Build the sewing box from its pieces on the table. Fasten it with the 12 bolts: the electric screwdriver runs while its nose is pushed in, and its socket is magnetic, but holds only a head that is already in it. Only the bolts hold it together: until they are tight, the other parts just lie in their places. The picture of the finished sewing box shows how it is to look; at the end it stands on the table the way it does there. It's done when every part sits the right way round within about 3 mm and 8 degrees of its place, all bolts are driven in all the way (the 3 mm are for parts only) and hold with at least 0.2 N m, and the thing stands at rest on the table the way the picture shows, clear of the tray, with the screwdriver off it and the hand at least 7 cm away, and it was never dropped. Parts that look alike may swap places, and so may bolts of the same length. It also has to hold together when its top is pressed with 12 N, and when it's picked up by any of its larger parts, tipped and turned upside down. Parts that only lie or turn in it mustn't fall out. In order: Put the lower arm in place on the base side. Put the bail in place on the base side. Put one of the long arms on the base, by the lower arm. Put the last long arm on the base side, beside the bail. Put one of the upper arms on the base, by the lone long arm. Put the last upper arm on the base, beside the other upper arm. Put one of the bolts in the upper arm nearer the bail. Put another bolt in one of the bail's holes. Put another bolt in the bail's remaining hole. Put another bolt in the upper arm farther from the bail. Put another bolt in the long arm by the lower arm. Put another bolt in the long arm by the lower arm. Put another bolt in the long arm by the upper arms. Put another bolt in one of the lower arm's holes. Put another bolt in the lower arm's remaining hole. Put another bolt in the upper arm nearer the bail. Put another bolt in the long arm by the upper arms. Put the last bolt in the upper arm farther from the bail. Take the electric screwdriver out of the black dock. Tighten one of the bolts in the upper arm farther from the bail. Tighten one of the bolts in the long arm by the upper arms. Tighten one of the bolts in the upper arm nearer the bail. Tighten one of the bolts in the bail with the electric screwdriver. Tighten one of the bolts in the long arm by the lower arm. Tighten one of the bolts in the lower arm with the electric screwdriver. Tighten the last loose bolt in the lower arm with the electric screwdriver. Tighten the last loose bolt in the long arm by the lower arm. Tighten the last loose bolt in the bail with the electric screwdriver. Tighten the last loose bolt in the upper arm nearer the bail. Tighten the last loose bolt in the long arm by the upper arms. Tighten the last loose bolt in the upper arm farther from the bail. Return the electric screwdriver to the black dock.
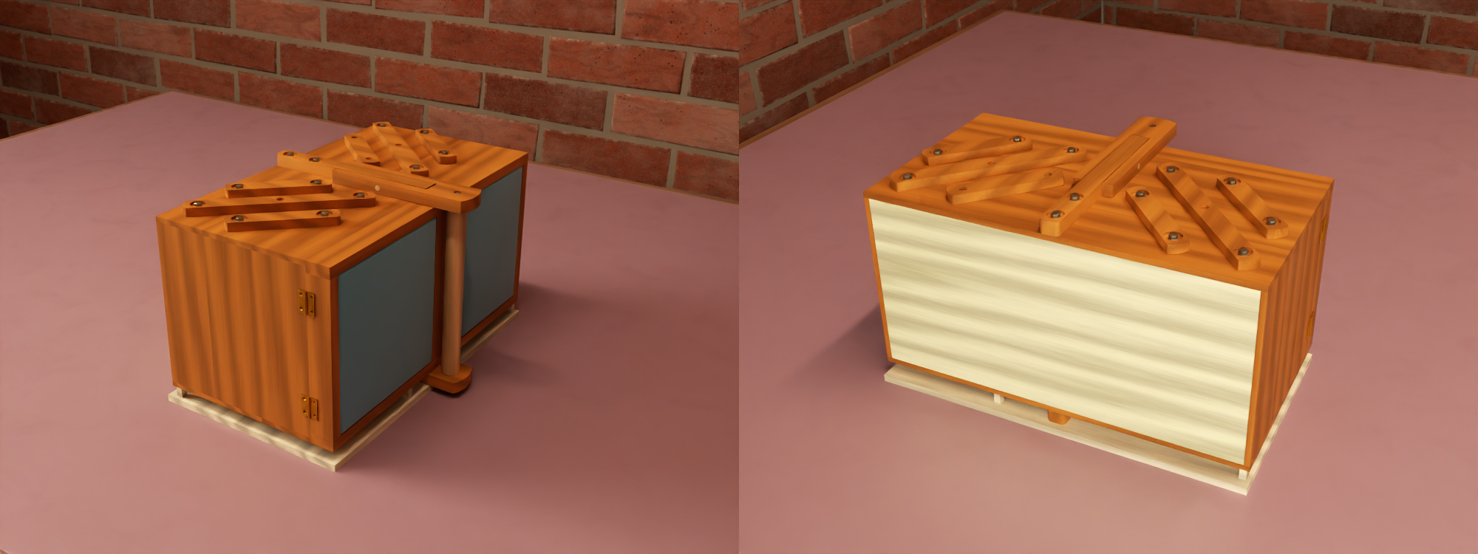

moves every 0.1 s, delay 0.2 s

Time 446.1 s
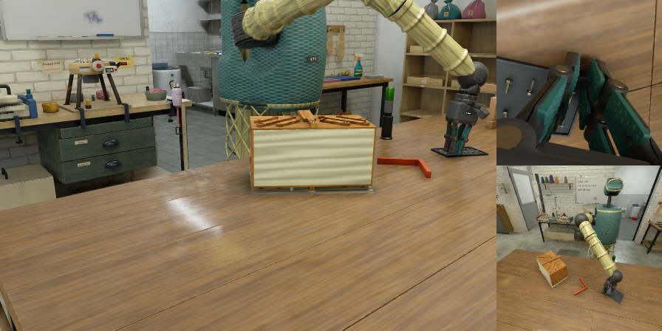C517 R668588589486599496402485485011e580459596

R500504502
R500503501
R500502501
hold
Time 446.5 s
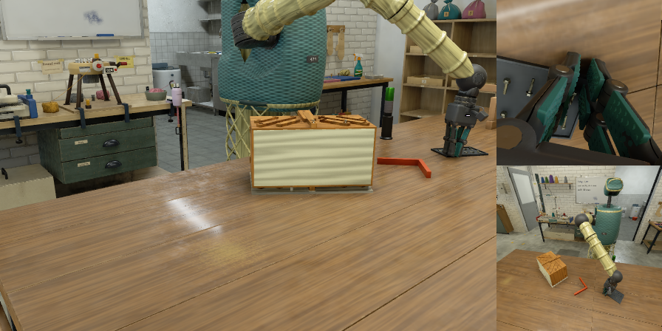C517 R668590590486599496402485485011e580460597

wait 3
R500501500500500500496
hold
R500501500500500500496
hold
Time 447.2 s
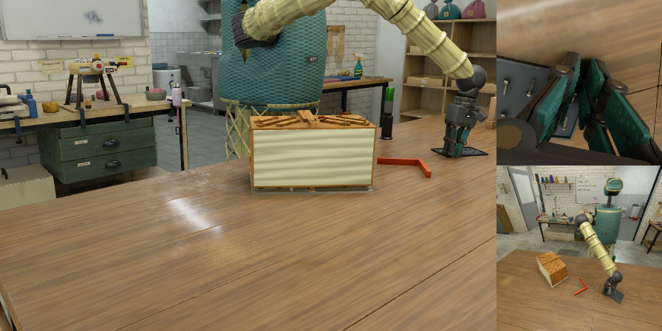C517 R668590590486599496402485485011e580461597

hold
R502501501
R505500501
R508499501
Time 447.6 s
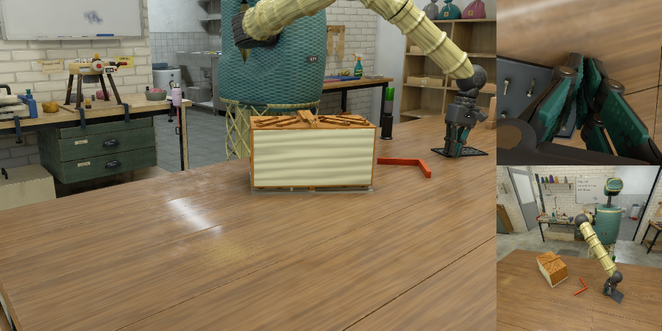C517 R668590590486599497402485485006e580461597

R508499501500500500506
hold
hold
hold
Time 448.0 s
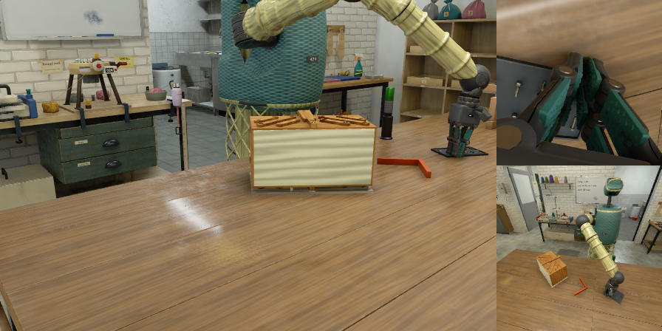C517 R671590591485599497402485485013e582462597

R501500500500500500509
R501498501
R500496501
R500496501
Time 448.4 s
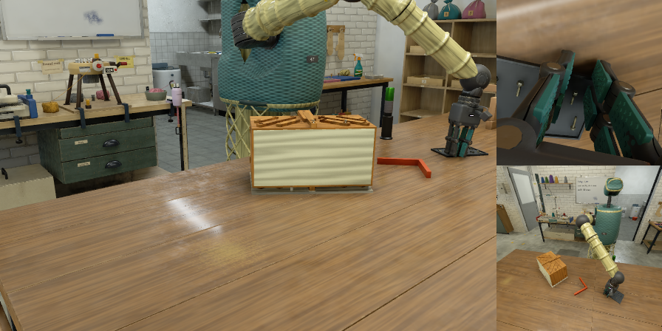C517 R671590590485599497402485485021e582462598

hold
hold
hold
hold
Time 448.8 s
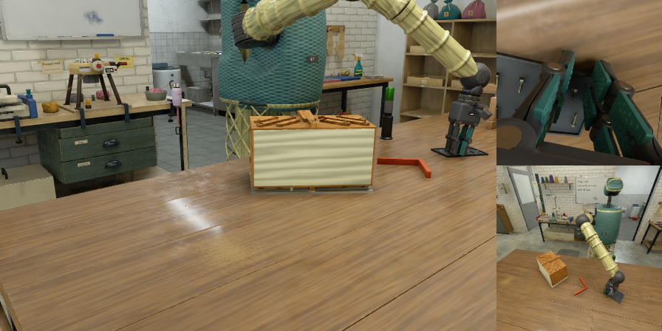C517 R671589591486599497402485485021e582461598

hold
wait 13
R499500499500499497493
R498501497501499492500
R497502496502498490500
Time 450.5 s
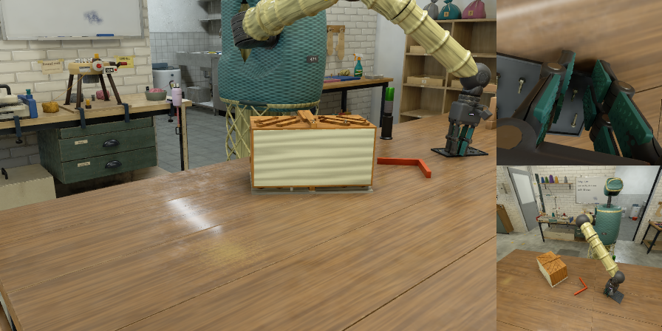C517 R671589591486599497402486484020e582461598

R498503497502498491497
R499505499501499494500
R500505500500500497500
R499504500
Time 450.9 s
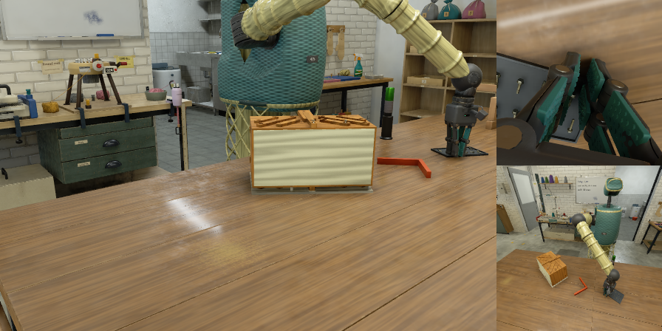C517 R670590589499600498402499482012e576460593

hold
hold
R499503500500500500500
hold
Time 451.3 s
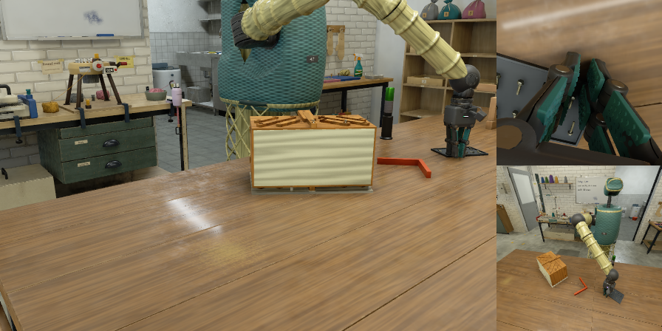C517 R670591589500600499402500482011e574460592

hold
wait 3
R499503500500500500494
R499503500500500500494
R499503500499500501494
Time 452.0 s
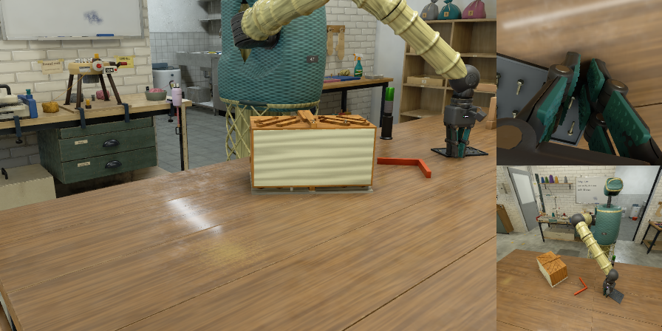C517 R670591589501600499402501482011e574460592

R500502500
hold
R500502500500500500500
hold
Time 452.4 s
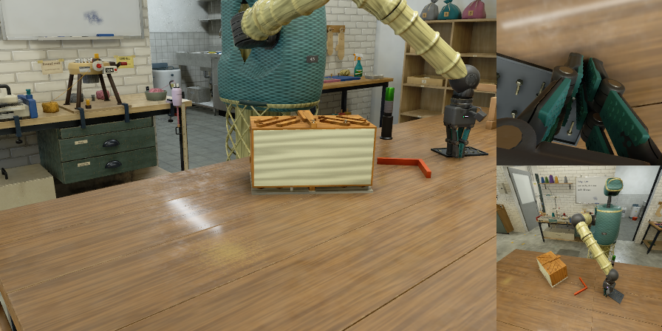C517 R670591589500600499402500482006e574460592

hold
hold
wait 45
R499496500
R498485499499500500500
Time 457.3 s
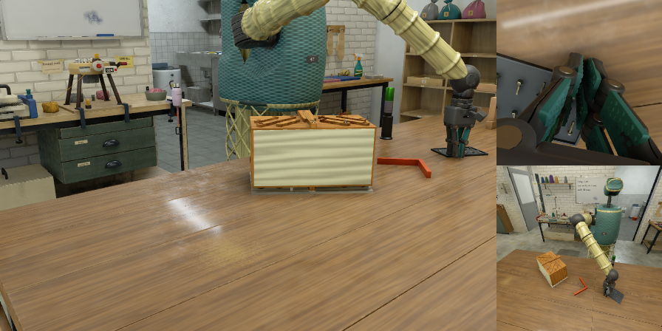C517 R670591589500600499402500482006e574461592

R492474495497499499500
R482470489494498499500
R473471484491498498500
R467472482489497498500e480453509
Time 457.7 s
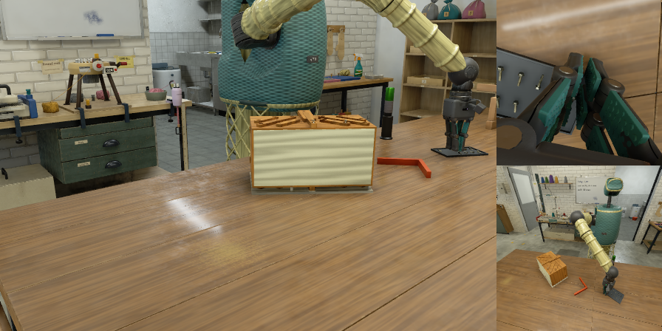C517 R668584588501600496402500481006e572456592

R464470480488497498500
R462468479488497498500
R461468478488497498500
R461469478488497498500
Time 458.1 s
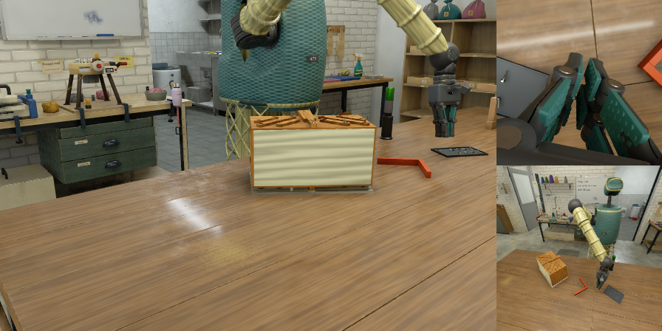C517 R653571580505598480403500476006e563436595

R462472479488496498500
R462473479488496498500
R461474478487497497500
R460475477487497497500
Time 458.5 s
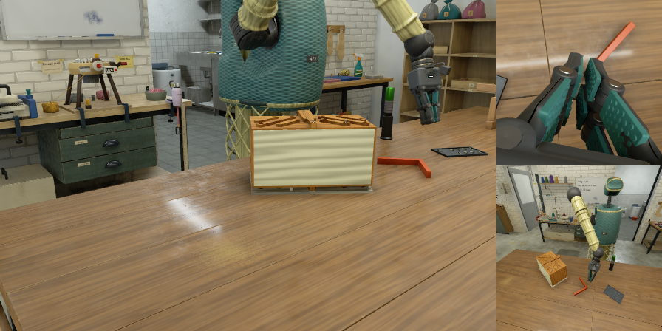C517 R637559570511592463404500471006e552418602

R459478478488496497500
R459480478488496496500
R462484481489497496500
R469486484490498497500
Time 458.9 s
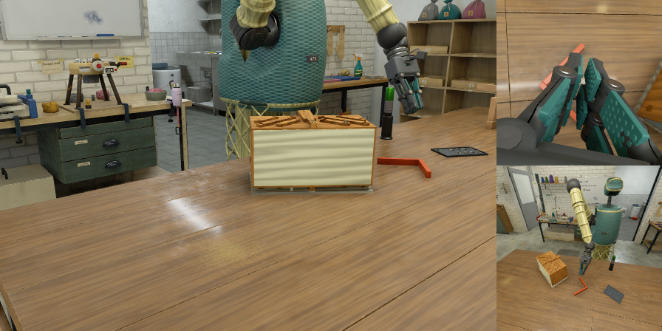C517 R619548561518583448406499466006e541405609

R478489488492498498500
R484492491494498499500
R482492490494498498500
R475490486492498497500
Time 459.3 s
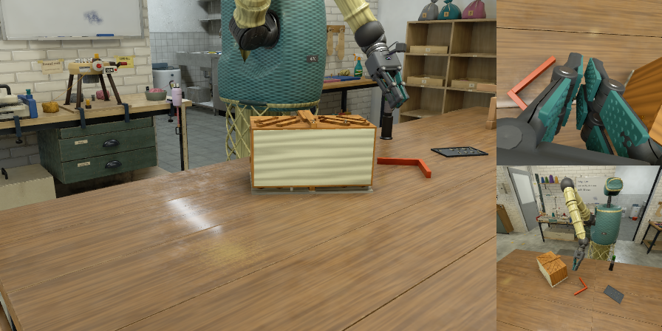C517 R607543554524575438407499462006e524403606

R467488482490497496500e452507488
R460487480488497495500
R457488479487496495500
R455490479487496494500
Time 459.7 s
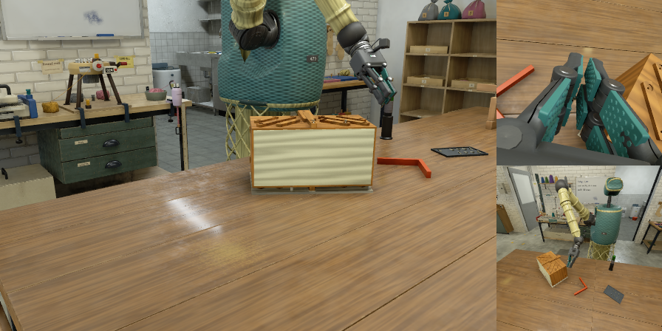C517 R595538548530565431409498459006e508405601

R454491478487496494500e426528491
R453492477487496494500
R453495477487496494500e423538498
R452498478487496493500e422545501
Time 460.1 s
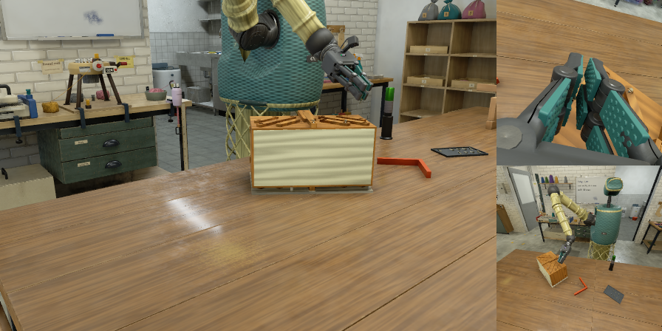C517 R576534538540548422411498454006e478414596

R453501477487496493500
R453502476487496493500e425555512
R457504478488496493500
R463506481490496494500e444553515
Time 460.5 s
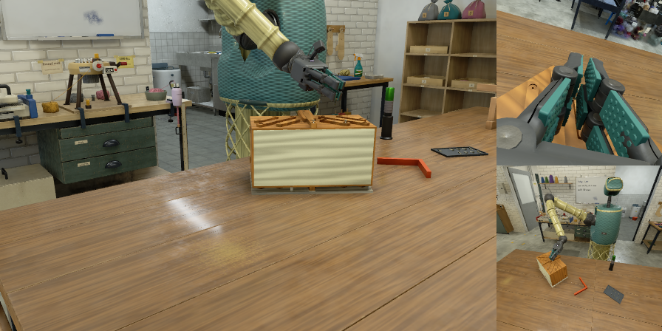C517 R556533529548529418414498449006e446432597

R473510486493497496500
R486513492
R496512497
R501506500
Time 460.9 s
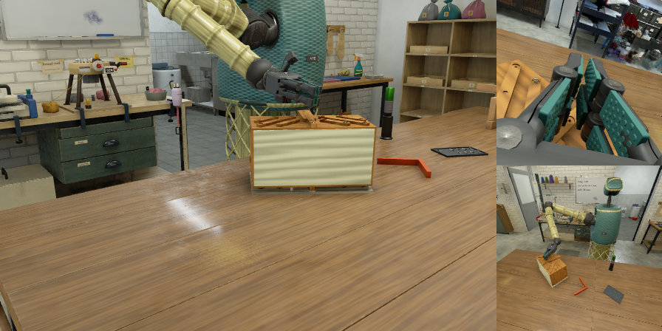C517 R542537521554515417417497445006e422453603

R502503501
R501500501
hold
hold
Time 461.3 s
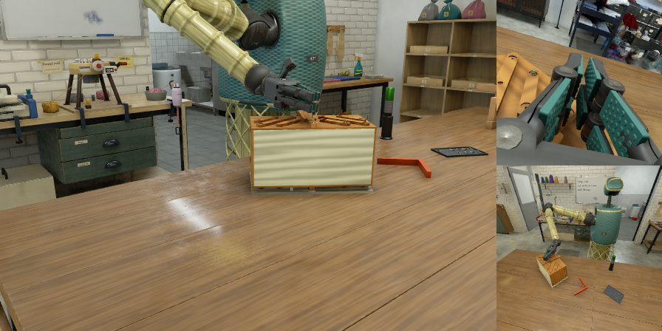C517 R542539521554515417417497445006e421457602

hold
R501499501499500500500
hold
hold
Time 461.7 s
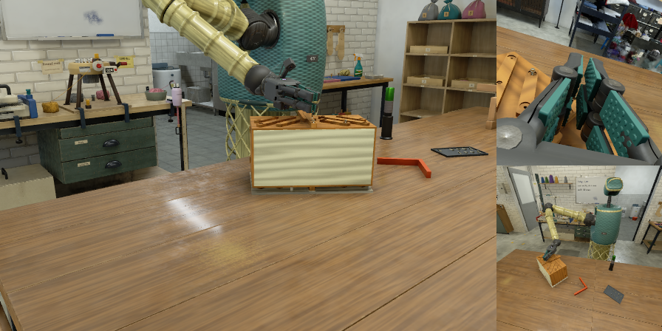C517 R541539521554515417417497445006e421457602

hold
hold
hold
hold
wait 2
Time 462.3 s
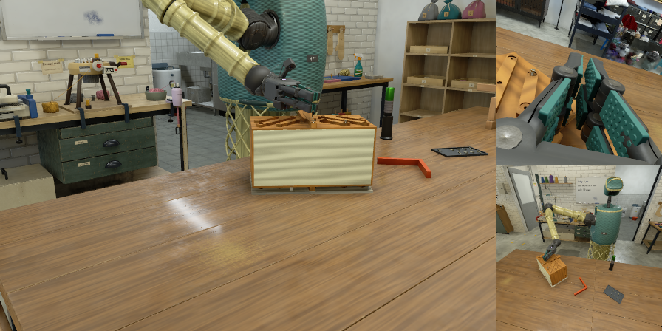C517 R541539521554514417417497445006e421458602

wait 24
R500501501
R500503500
R500503500
R500503500
R500502500
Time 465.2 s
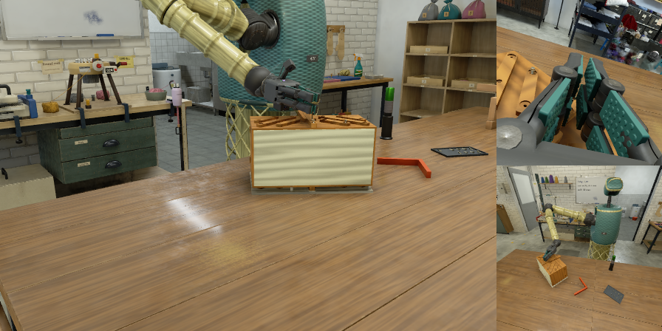C517 R541540521554514417417497445006e421458602

hold
R500500500
R500501500
hold
R501502501
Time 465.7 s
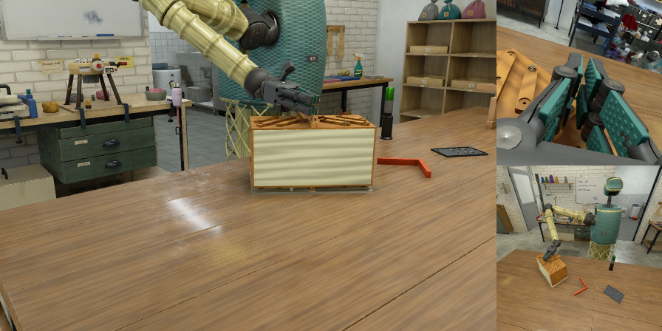C517 R541541521554514417417497445006e421459602

hold
R500499500
R500499500
hold
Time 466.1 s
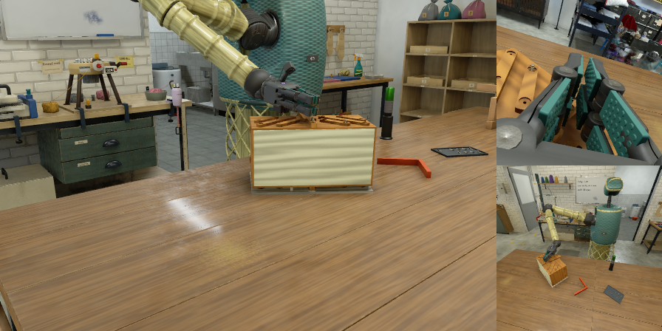C517 R541541521554514417417497445006e421460602

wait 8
R500500501
R501500502
R501500502
R500500501
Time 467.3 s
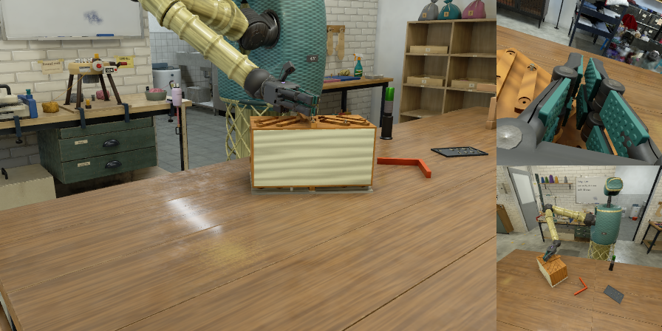C517 R541541521554514417417497445006e421460602

R499500500
R499500499
R500500499
R502500500
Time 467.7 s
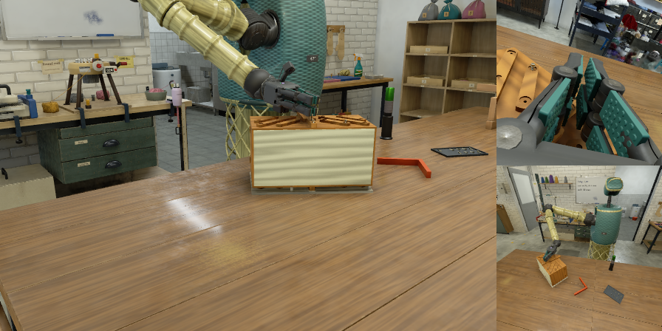C517 R541541521554514417417497445006e420460602

hold
R502499501
hold
R500499501
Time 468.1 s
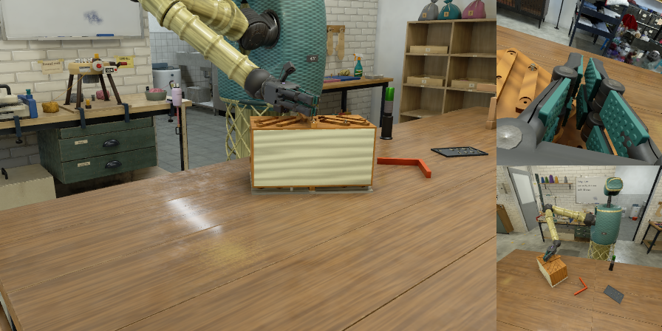C517 R541542521554514417417497445006e421460602

hold
hold
hold
hold
